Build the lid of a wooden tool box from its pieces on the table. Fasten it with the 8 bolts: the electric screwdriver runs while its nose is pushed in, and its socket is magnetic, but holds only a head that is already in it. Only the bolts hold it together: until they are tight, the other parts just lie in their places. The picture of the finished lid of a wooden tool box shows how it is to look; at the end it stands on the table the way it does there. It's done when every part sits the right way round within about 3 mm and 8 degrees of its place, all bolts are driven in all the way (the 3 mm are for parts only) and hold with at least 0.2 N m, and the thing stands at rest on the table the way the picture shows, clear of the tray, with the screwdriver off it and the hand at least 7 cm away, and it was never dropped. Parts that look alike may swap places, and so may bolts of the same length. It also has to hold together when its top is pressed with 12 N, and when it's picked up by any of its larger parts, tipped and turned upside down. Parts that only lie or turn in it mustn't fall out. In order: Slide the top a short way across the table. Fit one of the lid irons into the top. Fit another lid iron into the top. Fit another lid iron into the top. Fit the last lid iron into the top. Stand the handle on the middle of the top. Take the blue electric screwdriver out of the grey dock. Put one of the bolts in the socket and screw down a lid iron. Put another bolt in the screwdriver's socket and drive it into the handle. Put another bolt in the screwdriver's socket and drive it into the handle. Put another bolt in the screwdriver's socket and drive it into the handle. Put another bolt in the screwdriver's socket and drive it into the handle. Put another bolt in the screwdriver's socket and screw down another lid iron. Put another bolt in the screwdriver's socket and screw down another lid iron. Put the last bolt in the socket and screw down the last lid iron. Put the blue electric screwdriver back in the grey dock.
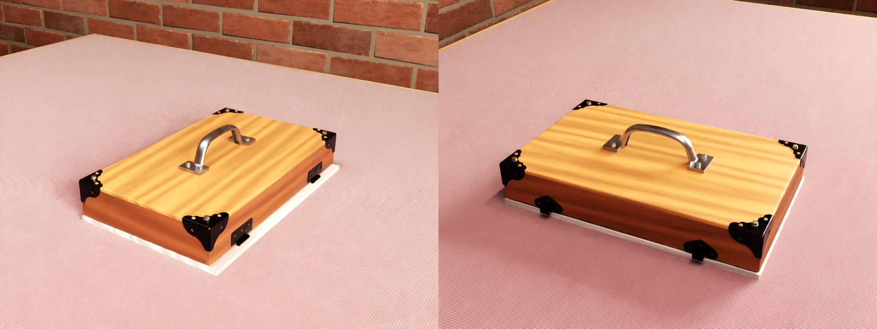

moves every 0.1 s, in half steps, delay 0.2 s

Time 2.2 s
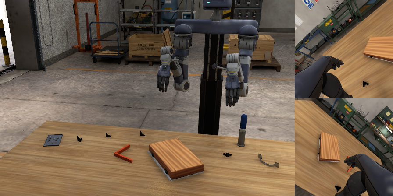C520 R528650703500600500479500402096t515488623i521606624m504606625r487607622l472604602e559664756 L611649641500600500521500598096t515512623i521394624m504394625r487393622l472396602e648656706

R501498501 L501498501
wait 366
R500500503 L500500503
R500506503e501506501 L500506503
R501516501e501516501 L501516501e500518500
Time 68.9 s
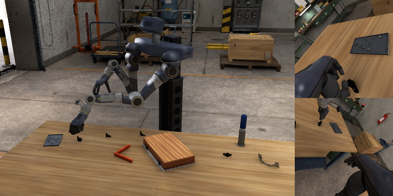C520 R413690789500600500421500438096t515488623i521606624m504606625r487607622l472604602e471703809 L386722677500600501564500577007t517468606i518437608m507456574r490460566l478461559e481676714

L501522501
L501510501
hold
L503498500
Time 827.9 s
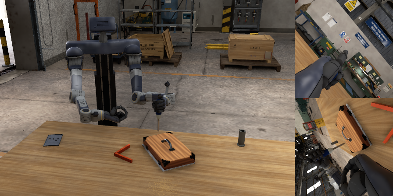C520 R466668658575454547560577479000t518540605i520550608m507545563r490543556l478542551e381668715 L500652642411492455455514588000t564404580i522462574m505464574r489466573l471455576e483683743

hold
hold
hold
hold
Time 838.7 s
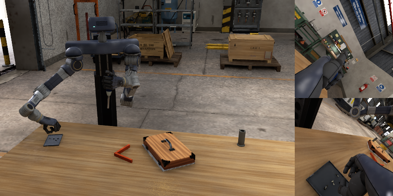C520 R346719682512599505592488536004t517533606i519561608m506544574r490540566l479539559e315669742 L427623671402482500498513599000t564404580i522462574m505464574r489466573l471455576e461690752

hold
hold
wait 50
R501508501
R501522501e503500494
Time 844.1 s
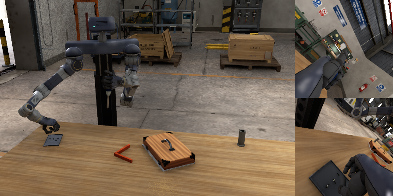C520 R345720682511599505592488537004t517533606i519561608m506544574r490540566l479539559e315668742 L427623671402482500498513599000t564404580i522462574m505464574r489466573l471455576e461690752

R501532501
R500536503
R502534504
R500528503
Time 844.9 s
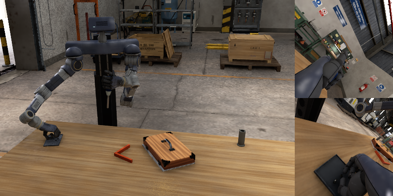C520 R345731682511599505592488537004t517533606i519561608m506544574r490540566l479539559e318671740 L427623671402482500498513599000t564404580i522462574m505464574r489466573l471455576e461690752

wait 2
Rt500500501
hold
R502500504
R502502504
R503504503t500499501
Rt500500501i499499500
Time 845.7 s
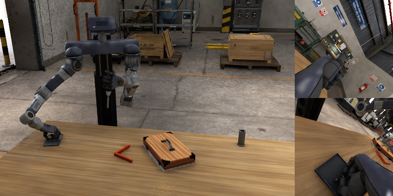C520 R345732682511599505592488537003t517534606i519561608m506544574r490540566l479539559e318671741 L427623671402482500498513599000t564404580i522462574m505464574r489466573l471455576e461690752

Rt500504501i500495500
hold
Ri501495500
Ri500495500
R502504504t500500501i500495500
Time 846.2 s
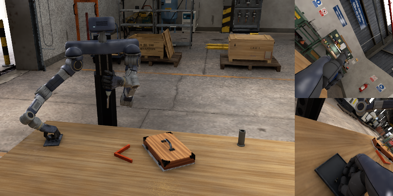C520 R345732682511599505592488537000t517538606i519556608m506544574r490540566l479539559e318671740 L427623671402482500498513599000t564404580i522462574m505464574r489466573l471455576e461690752

Rt500501501
Rt500502501
Rt500499500i500499499
Rt501501499i501497498m500500499r500500499l500500499
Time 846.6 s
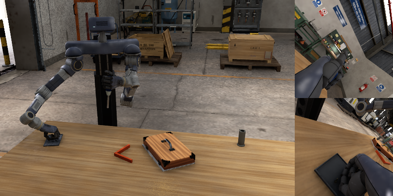C520 R345732682511599505592488537000t517539606i519553608m506544574r490540566l479539559e318671740 L428623671402482500498513599000t564404580i522462574m505464574r489466573l471455576e461690752

Rt501503498i501495497m500500497r500500497l500500497
R500502503t501503499
Rm500500497r500500497
Rm500500497r500500497l501501498
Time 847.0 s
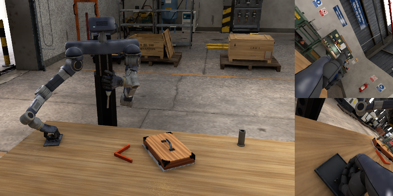C520 R345732682511599505592488537000t517539605i519553607m506544571r490540563l479539557e318671740 L427623671402482500498513599000t564404580i522462574m505464574r489466573l471455576e461690752

Rm500500497l501501498
Rm500500497r500500497l501501498
Rm500500497r500500497l500500498
Rm500500497l500500498
Rm500500497r500501497l500500498e561558498
R500500503l500501498
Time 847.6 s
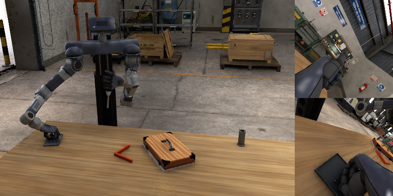C520 R345732682511599505592488537000t517539605i519553607m506544566r490540559l479540554e318671740 L427623671402482500498513599000t564404580i522462574m505464574r489466573l471455576e461690752

R502496507m500501498
R500486506r499501499
R500480503l500501499
R501474501r499502499
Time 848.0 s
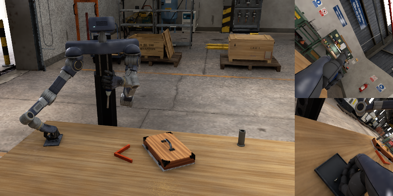C520 R345732682511599505592488537000t518539605i519552607m506544563r490541557l479541551e325679741 L427623671402482500498513599000t564404580i522462574m505464574r489466573l471455576e461690752

R503468503
R503472503
hold
hold
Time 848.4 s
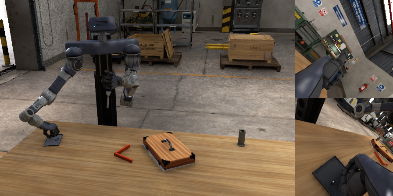C520 R345726682511599505592488537000t518539605i519552607m506545563r490543556l478542551e324678741 L427623671402482500498513599000t564404580i522462574m505464574r489466573l471455576e461690752

hold
hold
hold
Ri501497498
hold
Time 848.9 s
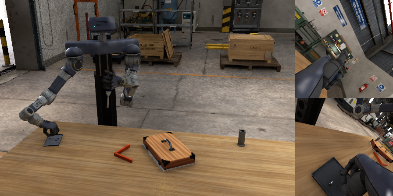C520 R345725682511599505592488537000t518539605i519552607m506545563r490543556l478542551e324678741 L427623671402482500498513599000t564404580i522462574m505464574r489466573l471455576e461690752

hold
hold
hold
hold
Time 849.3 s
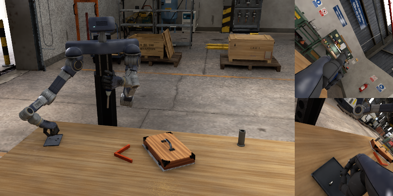C520 R345725682511599505592488537000t518539605i520552607m506545563r490543556l478542551e324678741 L427623671402482500498513599000t564404580i522462574m505464574r489466573l471455576e461690752

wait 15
Rt500504498i500497499
hold
hold
hold
hold
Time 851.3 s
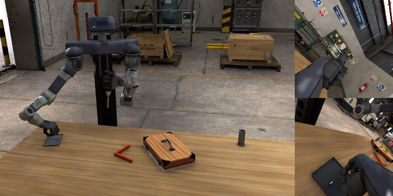C520 R345725682511599505592488537000t518539606i519552608m506545563r490543556l478542551e324678741 L427623671402482500498513599000t564404580i522462574m505464574r489466573l471455576e461690752

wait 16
R502492504
R506480503501500501500
R513472501504504501500
R531478498511510502500
R549486499517516505500
